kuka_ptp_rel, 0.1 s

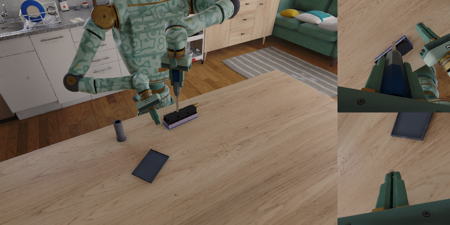R joints 31 46 -72 126 19 -85 -46, 414 -161 846, 70 9 -71, -32 -85 -42, 2. L joints 105 0 -98 84 130 -99 64, 433 -66 1037, -1 0 -100, -75 -66 1, 29. Torso joints 355. Base. Camera 1135 -427 1517, -71 32 -63, 45 89 -5

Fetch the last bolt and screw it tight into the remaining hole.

R: PTP_REL {A1 0.00, A2 0.19, A3 -1.79, A4 0.22, A5 -4.02, A6 1.47, A7 -1.74}
R: GRIP(0.0)
L: PTP_REL {A1 -0.35, A2 -0.45, A3 0.30, A4 -1.04, A5 -0.20, A6 -0.36, A7 -1.55}
L: GRIP(0.0)
